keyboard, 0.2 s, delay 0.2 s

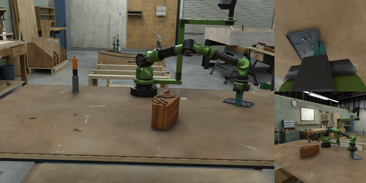R 583 458 1494, 0 100 1, -64 1 -77, 3. Camera 473, 1 26 97, 100 -3 0

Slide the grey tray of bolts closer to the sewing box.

> a9 s12 x3
